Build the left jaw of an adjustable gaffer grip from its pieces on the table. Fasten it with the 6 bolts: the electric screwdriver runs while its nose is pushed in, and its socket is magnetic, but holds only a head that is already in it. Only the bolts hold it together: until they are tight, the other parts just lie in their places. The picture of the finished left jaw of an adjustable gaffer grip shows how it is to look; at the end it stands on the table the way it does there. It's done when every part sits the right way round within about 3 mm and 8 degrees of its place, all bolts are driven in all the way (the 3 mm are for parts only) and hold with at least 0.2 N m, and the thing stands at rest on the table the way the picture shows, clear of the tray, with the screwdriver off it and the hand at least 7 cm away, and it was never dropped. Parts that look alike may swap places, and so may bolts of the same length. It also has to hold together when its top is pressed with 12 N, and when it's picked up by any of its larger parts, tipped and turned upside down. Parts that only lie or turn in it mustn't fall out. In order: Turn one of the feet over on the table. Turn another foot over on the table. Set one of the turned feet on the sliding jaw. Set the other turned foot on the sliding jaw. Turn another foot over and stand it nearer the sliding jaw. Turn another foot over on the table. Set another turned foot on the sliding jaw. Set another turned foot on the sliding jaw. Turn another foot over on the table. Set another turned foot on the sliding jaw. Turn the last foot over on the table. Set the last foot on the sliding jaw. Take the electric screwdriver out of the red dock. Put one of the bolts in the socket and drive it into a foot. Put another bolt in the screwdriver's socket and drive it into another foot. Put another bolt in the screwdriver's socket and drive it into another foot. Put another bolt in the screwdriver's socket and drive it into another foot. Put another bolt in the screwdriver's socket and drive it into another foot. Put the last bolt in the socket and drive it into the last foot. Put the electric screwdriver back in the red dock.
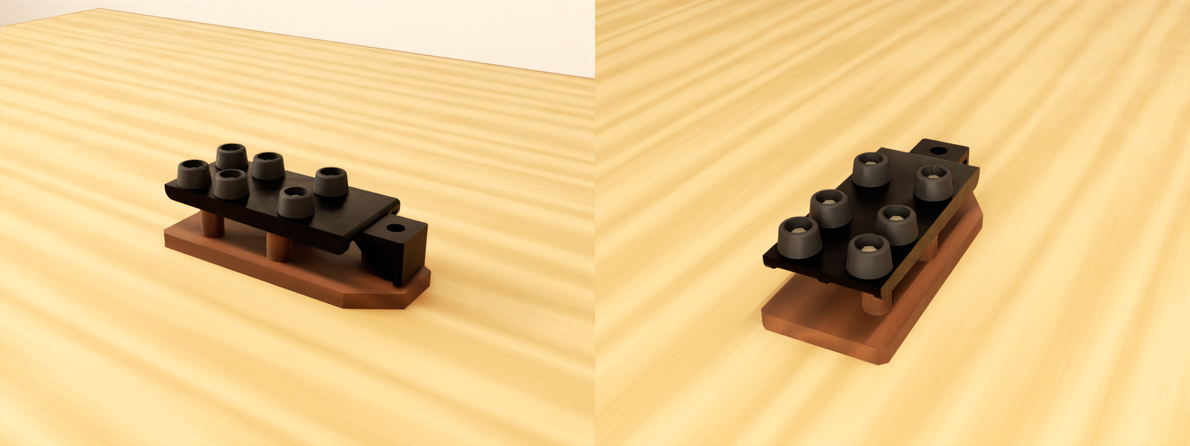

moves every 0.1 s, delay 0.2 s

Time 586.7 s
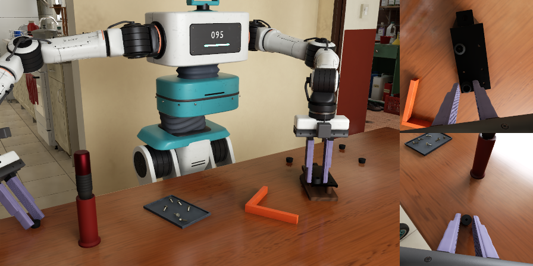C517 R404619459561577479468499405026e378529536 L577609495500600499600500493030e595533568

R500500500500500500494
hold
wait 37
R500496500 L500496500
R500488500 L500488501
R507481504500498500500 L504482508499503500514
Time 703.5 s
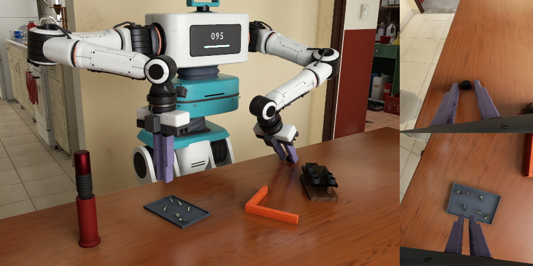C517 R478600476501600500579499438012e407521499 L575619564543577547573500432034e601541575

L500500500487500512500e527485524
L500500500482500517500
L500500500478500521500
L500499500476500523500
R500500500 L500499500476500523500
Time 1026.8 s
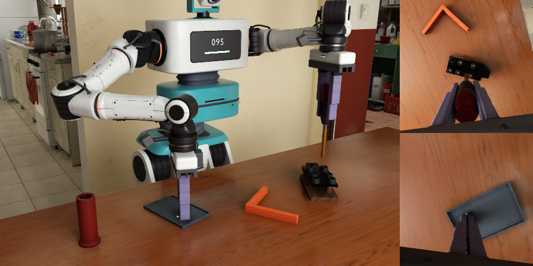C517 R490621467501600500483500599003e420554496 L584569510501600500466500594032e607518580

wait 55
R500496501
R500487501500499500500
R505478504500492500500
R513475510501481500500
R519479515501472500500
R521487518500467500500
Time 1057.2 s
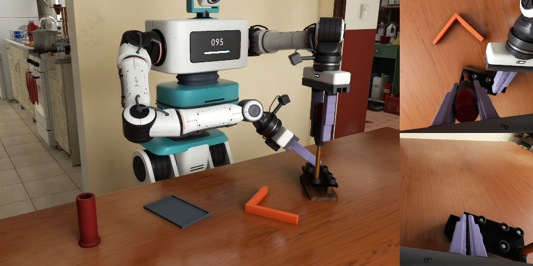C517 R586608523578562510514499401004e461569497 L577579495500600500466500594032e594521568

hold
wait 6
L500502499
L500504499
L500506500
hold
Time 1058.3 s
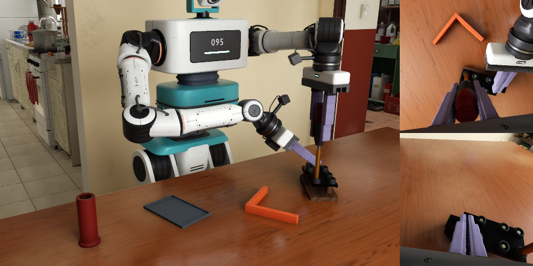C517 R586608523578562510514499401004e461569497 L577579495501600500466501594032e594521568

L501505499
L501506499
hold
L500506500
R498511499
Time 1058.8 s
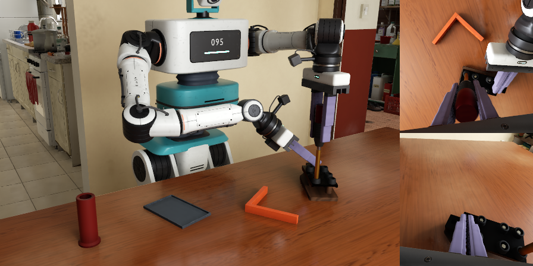C517 R586608523578562510514499401004e461569497 L577580495501600500466501594032e594522568

L500506499
L501506499
hold
L501506500
L500506499
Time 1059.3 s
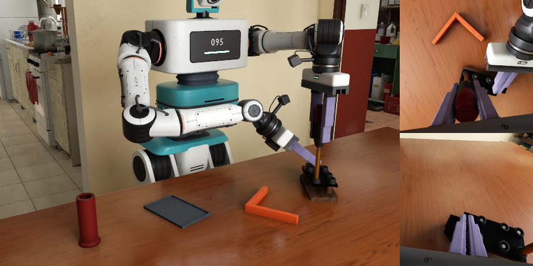C517 R586608523578562510514499401004e461569497 L577580495501600500466501594032e594522568

L500506499
hold
L501506500
hold
L500506499
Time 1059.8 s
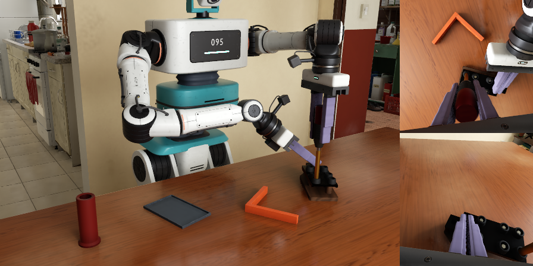C517 R586608523578562510514499401004e461569497 L577580495501600500466501594032e594522568

L500506499
hold
L501506499
hold
L500506499
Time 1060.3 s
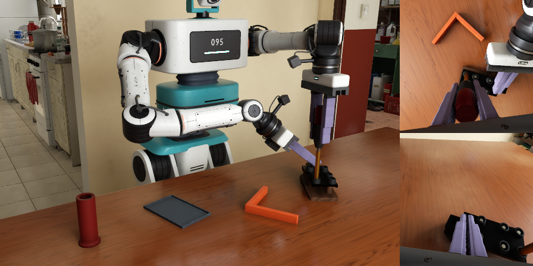C517 R586608523578562510514499401004e461569497 L577581495501600500466501594032e594522568

L500507500
hold
hold
hold
hold
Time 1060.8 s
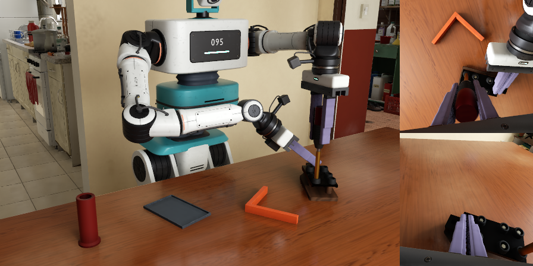C517 R586608523578562510514499401004e461569497 L577581496501600499466501594032e595522568

hold
L501506499
hold
L500506499
hold
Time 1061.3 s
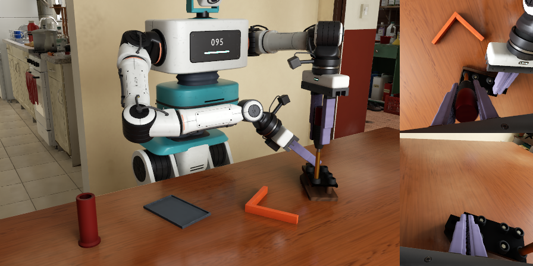C517 R586608523578562510514499401004e461569497 L577581495501600500466501594032e595523568

L500506499
hold
L500506499
hold
hold
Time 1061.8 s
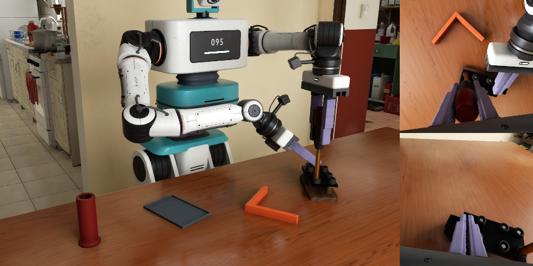C517 R586608523578562510514499401004e461569497 L577582495501600500466501594032e594523568

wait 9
L500505499
L500498499
L500489499
L501479499
L503467501
L511467505500500500500
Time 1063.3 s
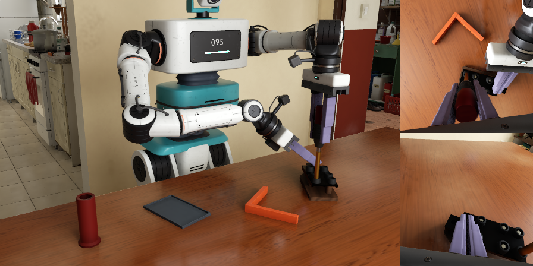C517 R587608523578562511514499401004e461569497 L577579495501600500466500594032e594520568

R498509500 L521472510
R497503500 L532482517
R495496499 L541491522501501500500
R490488499 L545495524
R483483498 L544494524500501500500
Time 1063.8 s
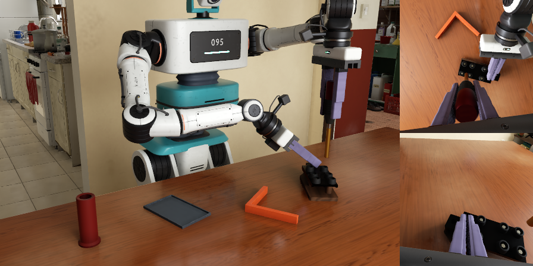C517 R586608523577563510514499401004e461568497 L588565501501600500466500594032e601514574

R470484495500500501500 L543494524
R461484494500500502537 L544495524500501500500
R459479494499500507500 L544495525
R462472495499500512500 L544495525500501499500
R467470496498500514500e499464486 L543495525500501499500
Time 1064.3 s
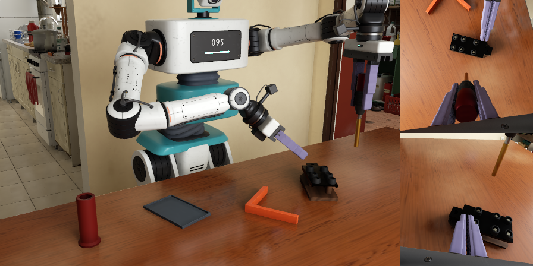C517 R571599521575566510514499401004e448562492 L612562514500600500468500595032e613514588

R471474497498499514500 L542495524
R479480497499499511500 L543495524501501500500
R486486498499500507500 L543496524
R493494499500500504500 L540496522
L534496519500501499500
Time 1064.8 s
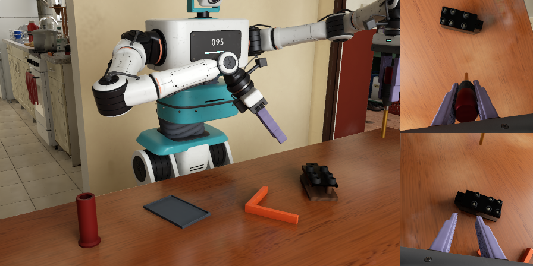C517 R556585519559580508514499401041e448547487 L636560528500600501470499595032e618513597

R500500500 L525496514
L517497509
L508498504
hold
hold
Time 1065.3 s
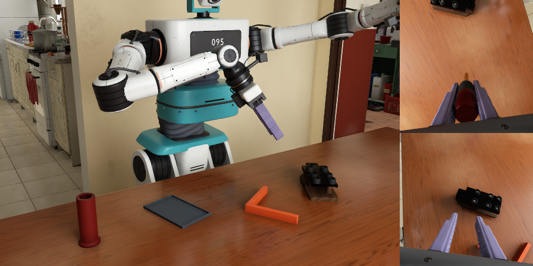C517 R554584519557582508514500401041e448547487 L651558536501600501471500596032e619512599

hold
hold
hold
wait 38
B500500498
R498500499500501500500 L498499497 B500500492
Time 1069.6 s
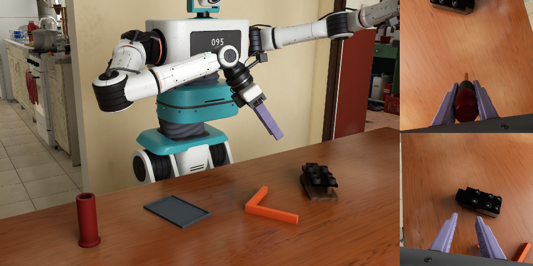C517 R555585519557582508514500401041e448547487 L651558535501600501471500596032e619512599

R495500496500502500500 L496499491500502500500 B500500485
R492500494500502500500 L493499485500503500500 B500500478
R490500494500503500500 L491499484500503500500 B500500471
R489500495500503500500 L491499484500503499500 B500500464
R490500495500503500500 L491499484500503499500 B500500458
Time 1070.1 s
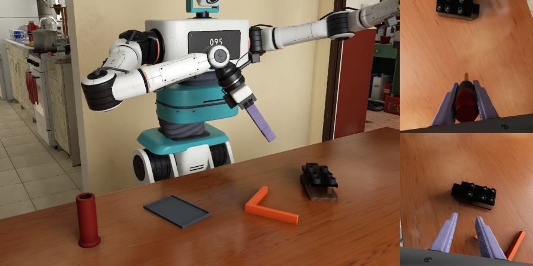C517 R545585513557582502504500400041e437547491 L643558520500600501481500598032e615512586

R490500495500503500500 L490499485500503500500 B500500452
R490500496500503500500 L490499486500503500500 B500500446
R490500497500503500500 L490499487 B500500441
R491500497500502500500 L490498489499502499500 B500500436
R492500498500502500500 L490498491499503499500 B500500432
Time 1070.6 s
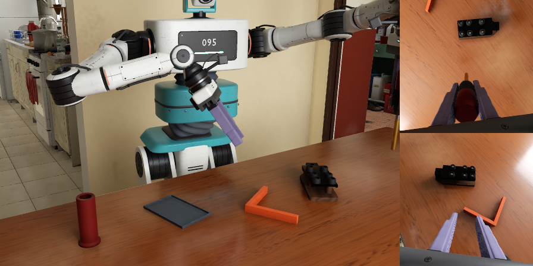C517 R521585503556582488479500402041e410546506 L617558486501600501505499600032e600511555

R493499499500502500500 L490499492 B500500428
R493500499500502500500 L491499493500502500500 B500500425
R493500500 L492499494 B500500422
R495500501500501500500 L492499495500501500500 B500500420
R496500501 L493499496499501500500 B500500419
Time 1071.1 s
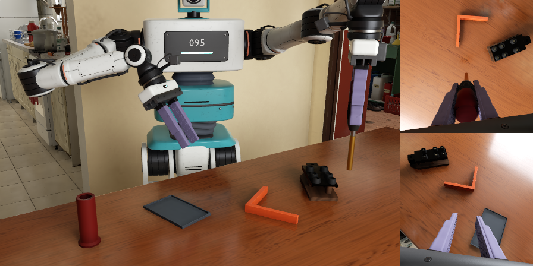C517 R487585500550582471450500414041e382546536 L573558453501600500537500593032e573510525

R496500500500501500500 L495498497499501500500 B500500418
L494498499500502499500 B500500417
R499500501500501500500 L492498500500503499500 B500500417
L496499500 B500500418
R501500500 L506499499499498501500 B500500420
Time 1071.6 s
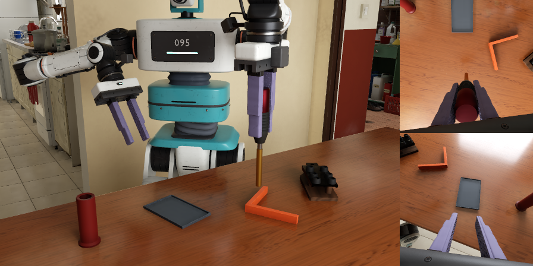C517 R452585508538582456424500435041e364545576 L517558436502600500566499575032e536509505

R503500499500499500500 L510499499500497501500 B500500423
R503500498 L508499499500498501500 B500500426
R503500498500499500500 L505499500 B500500429
R504499498 L507499500500499500500 B500500432
R505499497500498501500 L509499499500498501500 B500500436
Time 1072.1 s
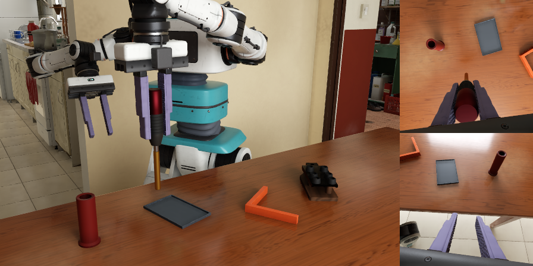C517 R426585523524582447409500459041e361546613 L469558435501600499584500555032e511510495

R505500496 L511499498500498501500 B500500442
R506500495500498500500 L513499497500498500500 B500500447
R506500494500497500500 L514499497500498500500 B500500453
R506500493500497500500 L514499496500498500500 B500500459
R507500493500498500500 L516500495500497500500 B500500465
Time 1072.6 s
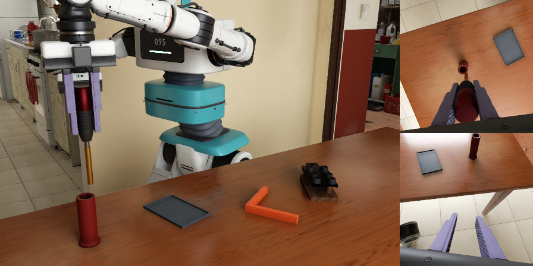C517 R412585537514582444403500476041e366546638 L438558442501600499592500538032e494511488

R507500492500498500500 L517500495501497500500 B500500472
R507500492500497500500 L517499495501497500500 B500500479
R507500492500497500500 L518499494500497500500 B500500486
R508500491500497500500 L518499494500497500500 B500500493
R507500491500497500500 L518499494500497500500
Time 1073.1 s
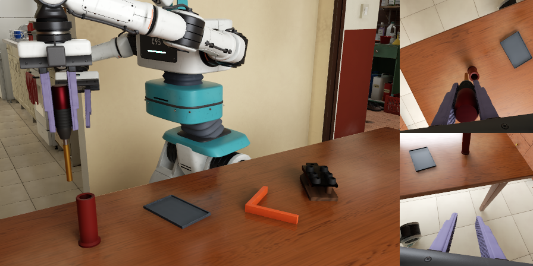C517 R409585541511582444402500480041e369547644 L431558445501600499594500534032e492512484

R506500493500497500500 L515499495500497500500
R504499495 L509499497
L504499499
R500500500
hold
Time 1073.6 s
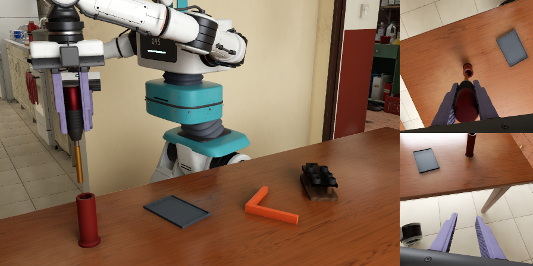C517 R411584537513582444403500477041e370547640 L437558443501600499593500538032e498512481

R501500500 L501499500
hold
hold
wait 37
L502503500
L504509499
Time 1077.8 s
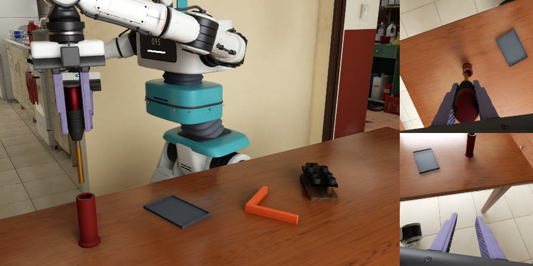C517 R412584537513582444403500477041e370548640 L437558443501600499593500538032e498512481

L505517499500500501500
L503523499
L501527500
L500530500
L500531500
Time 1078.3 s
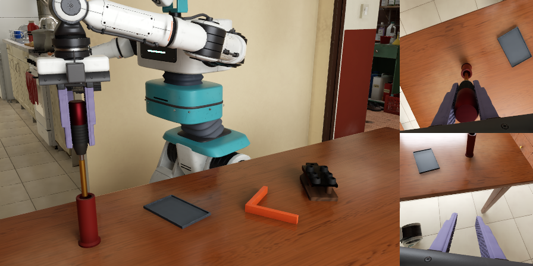C517 R412584537513582444403500477041e370548640 L439569442500600499593500538032e503518479

L500531500
L500526501
L501520501
L501512500
hold
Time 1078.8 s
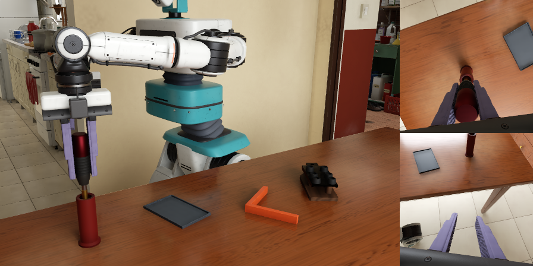C517 R411584537513582444403500477041e370548640 L439584443500600499593500538032e505525477

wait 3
L500499500
hold
L500501500
L500503501
L500504500
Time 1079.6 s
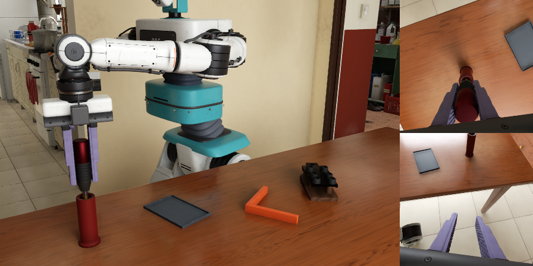C517 R412584537513582444403500477041e370548640 L439586442500600499593501538032e505526477

L500505500
L500505500
L500505500
L500504500
L500504500
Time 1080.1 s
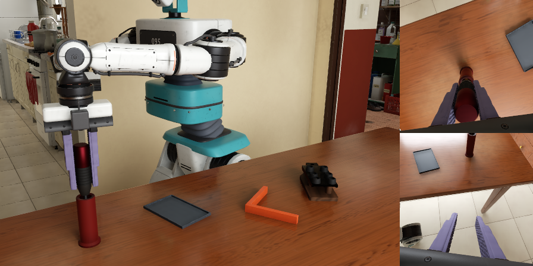C517 R412584537513582444403500477041e370548640 L439589442500600499593500538032e505527477

L500504500
L500504501
L500504501
L500505500
L500505500
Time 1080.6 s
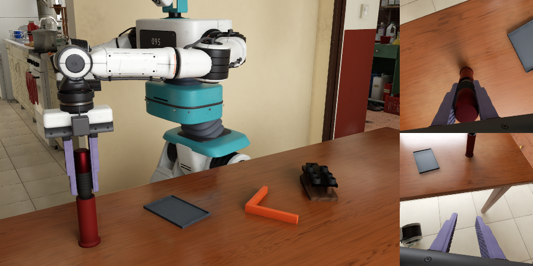C517 R412584537513582444403500477041e370548640 L439592442500600499593500538032e506528477

L500499500
hold
hold
hold
hold
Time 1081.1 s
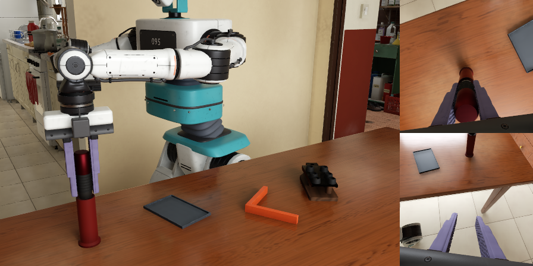C517 R412584537513582444403500477041e370548640 L439592442500600499593500538032e506529477

hold
hold
hold
L500500500500500500532
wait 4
L500500501
hold
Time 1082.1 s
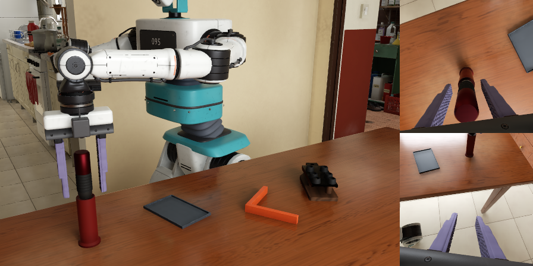C517 R412584537513582444403500477041e370548640 L439592442500600499593500538064e506528477

L500496500
L500489499
L500479500
L500471500
L500466500
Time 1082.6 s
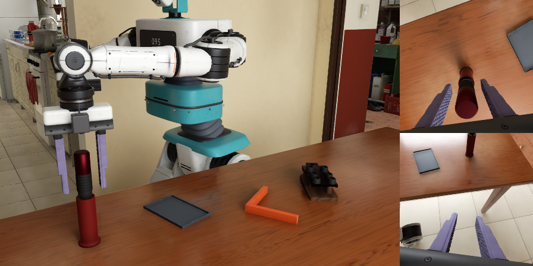C517 R412584537513582444403500477041e370548640 L439587442500600499593501538064e505526477

L500464500
L500465500
L500467500
L500474500
L500483500
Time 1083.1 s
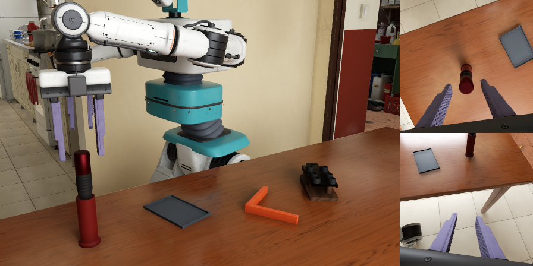C517 R412584537513582444403500477041e370548640 L439568442500600499593501538064e503518478

L500491500
hold
hold
hold
hold
